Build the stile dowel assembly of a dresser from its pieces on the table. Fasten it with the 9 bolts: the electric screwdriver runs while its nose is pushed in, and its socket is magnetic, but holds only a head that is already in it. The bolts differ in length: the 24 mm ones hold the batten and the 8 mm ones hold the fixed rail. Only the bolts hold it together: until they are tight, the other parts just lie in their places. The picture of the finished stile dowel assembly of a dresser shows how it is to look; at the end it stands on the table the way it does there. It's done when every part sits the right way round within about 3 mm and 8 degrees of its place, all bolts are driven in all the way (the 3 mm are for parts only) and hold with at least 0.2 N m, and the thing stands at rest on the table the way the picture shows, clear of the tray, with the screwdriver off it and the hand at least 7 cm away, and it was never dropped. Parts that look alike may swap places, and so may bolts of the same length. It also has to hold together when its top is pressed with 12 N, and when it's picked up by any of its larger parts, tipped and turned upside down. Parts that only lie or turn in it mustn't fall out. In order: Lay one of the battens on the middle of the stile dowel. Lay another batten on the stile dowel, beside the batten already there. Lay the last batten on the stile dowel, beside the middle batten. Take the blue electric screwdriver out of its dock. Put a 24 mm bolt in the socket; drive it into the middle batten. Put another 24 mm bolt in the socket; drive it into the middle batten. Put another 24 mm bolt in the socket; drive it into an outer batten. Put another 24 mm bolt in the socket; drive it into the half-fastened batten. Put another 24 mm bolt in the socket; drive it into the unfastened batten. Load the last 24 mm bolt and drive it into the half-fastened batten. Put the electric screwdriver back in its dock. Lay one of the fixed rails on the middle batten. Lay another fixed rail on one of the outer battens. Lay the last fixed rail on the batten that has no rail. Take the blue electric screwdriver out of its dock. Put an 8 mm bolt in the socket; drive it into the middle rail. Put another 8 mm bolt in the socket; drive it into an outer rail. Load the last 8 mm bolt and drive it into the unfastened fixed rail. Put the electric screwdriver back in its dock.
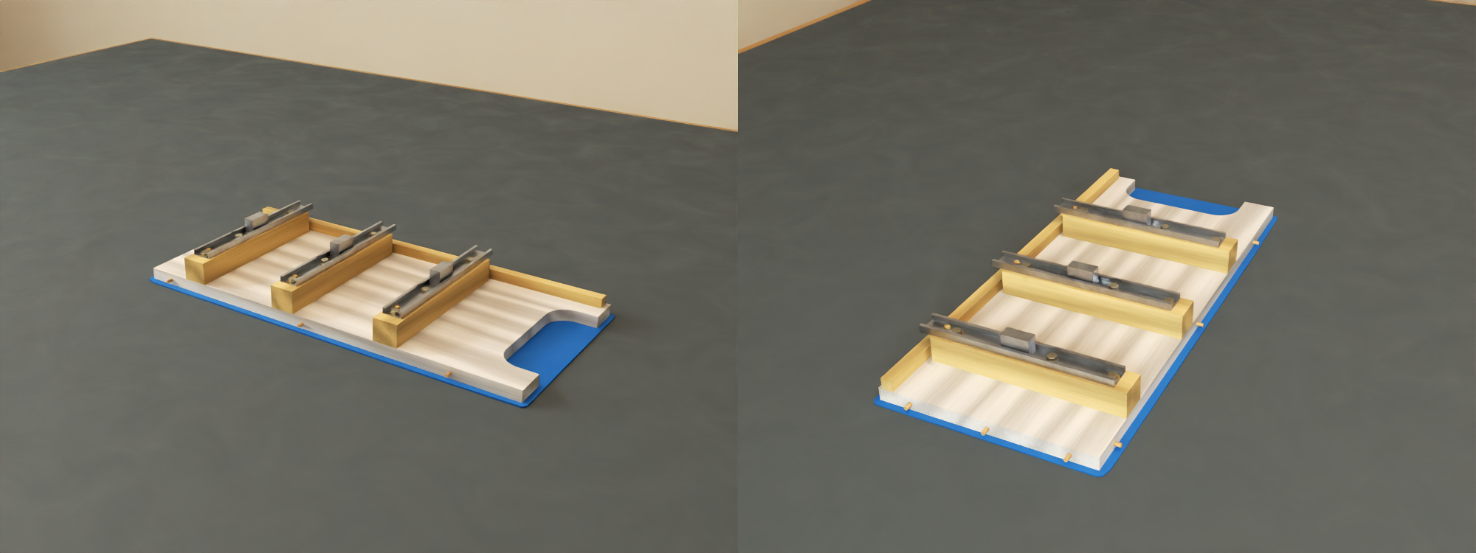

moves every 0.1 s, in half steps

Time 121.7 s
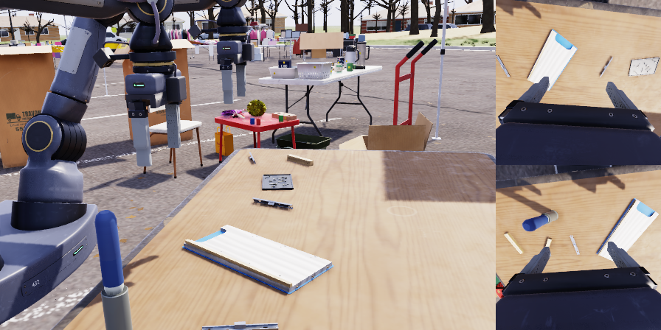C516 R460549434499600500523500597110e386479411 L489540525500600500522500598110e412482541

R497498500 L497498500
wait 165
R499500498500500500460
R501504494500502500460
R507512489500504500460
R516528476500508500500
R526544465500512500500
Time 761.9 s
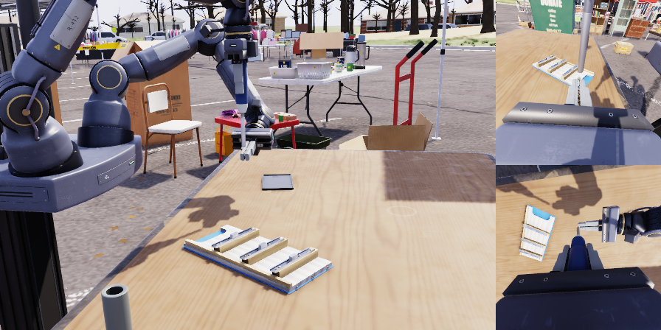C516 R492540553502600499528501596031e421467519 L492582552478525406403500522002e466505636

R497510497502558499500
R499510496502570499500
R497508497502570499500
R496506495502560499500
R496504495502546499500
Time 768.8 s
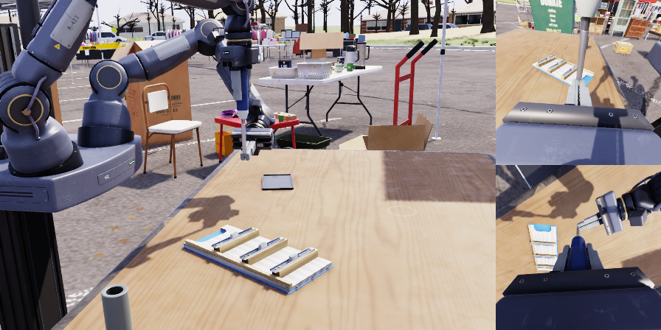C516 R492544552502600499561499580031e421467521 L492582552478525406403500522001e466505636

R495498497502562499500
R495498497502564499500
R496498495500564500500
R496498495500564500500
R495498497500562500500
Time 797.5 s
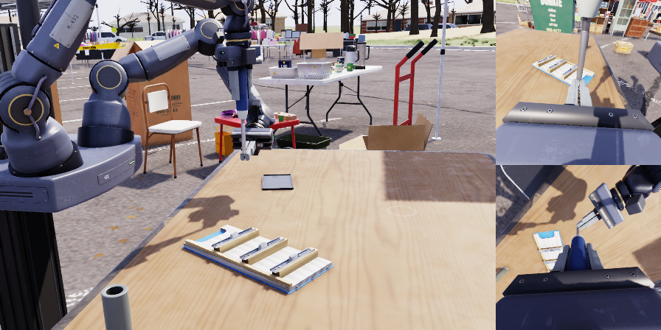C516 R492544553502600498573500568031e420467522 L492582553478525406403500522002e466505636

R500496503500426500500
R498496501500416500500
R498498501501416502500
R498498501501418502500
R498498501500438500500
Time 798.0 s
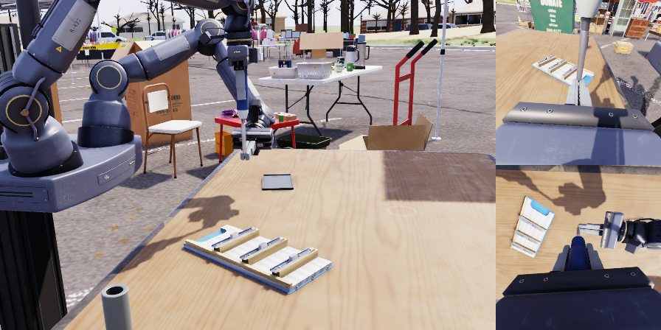C516 R492544553502600498511501599031e423468518 L492582553478525406402500522001e466505637

R497498500502476499500
R497498500503502500500
hold
hold
R497498500502500499500
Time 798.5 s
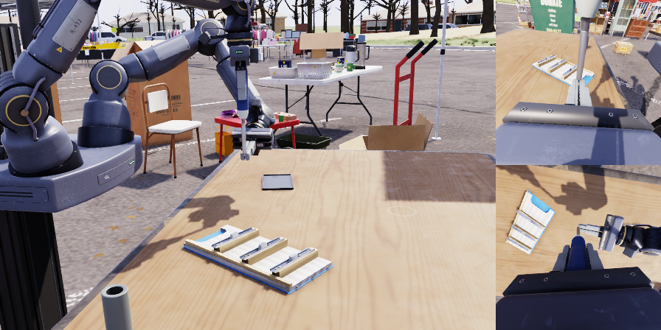C516 R492544553502600498502502600031e424468517 L492582553478525406403500522001e466505637

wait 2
R497498500
hold
R497496500
R497494500
R497490500503504500500
R497484500503512500500
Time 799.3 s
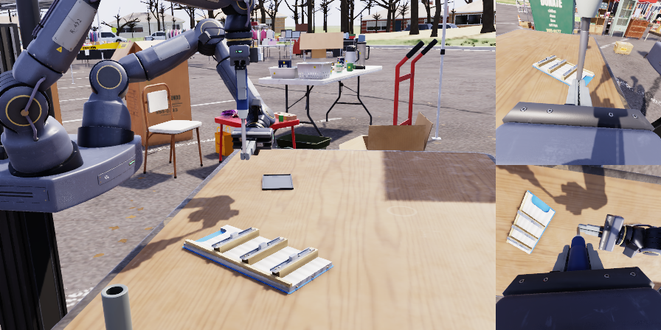C516 R492543553502600498502502600031e423468517 L492582553478525406403500522001e466505637

R497480500502522499500
R497478500502528499500
R497486497502524499500
R497490497502516499500
R497494497500508500500
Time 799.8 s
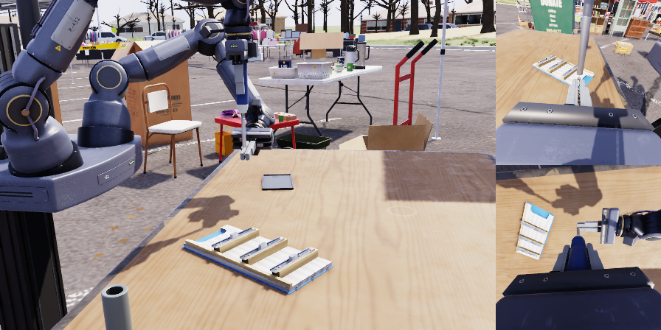C516 R492540554502600499520500598031e422467518 L492582552478525406403500522002e466505636

hold
hold
hold
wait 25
R497498497500510500500
R495504494502534499500
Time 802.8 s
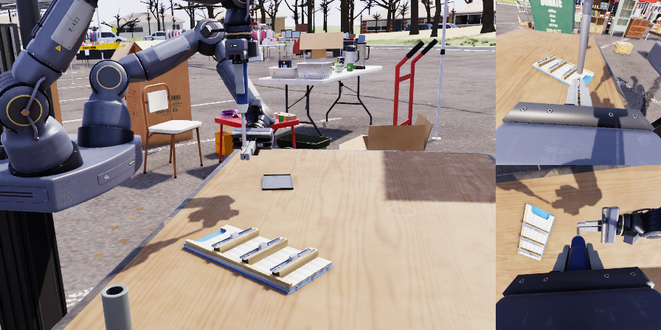C516 R492540553502600499525501597031e422467518 L492582552478525406403500522002e466505637

R495510494502558499500
R495510494503570500500
R496508495503570500500
R496506495502560499500
R496504498502544499500
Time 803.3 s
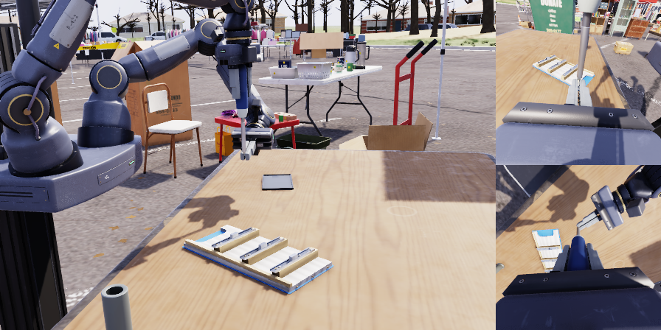C516 R492543552502600499569499573031e420467521 L492582552478525406403500522002e466505637

R497500500500524500500
hold
hold
R496498498
hold
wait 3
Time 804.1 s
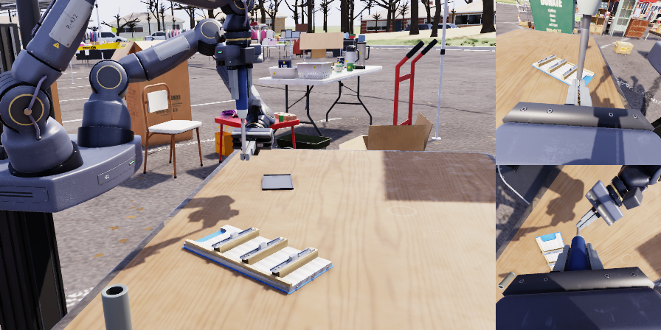C516 R492543553502600499579499562031e420467522 L492582552478525406403500522002e466505636

R497498497500496500500
R497500497500474500500
R497500497500452500500
R499500498498440501500
R500500500498436501500
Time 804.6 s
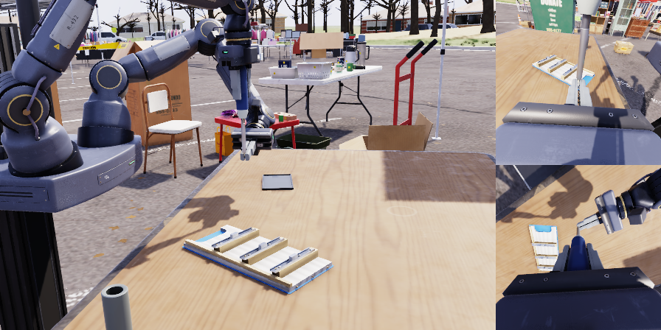C516 R492543552502600499559499581031e421467520 L492582552478525406402500522002e466505636

R500500503497436500500
R497500503499436498500
R496498501500438500500
R496498498500438500500
R497498500500438500500
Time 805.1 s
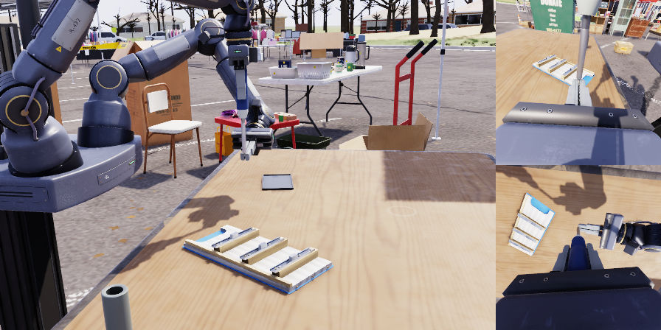C516 R492543553502600499500501600031e423468517 L492582553478525406402500522001e466505636

R497498500500436500500
R498498501498436501500
R498500501500444500500
R497498500500488500500
R497498497502534499500
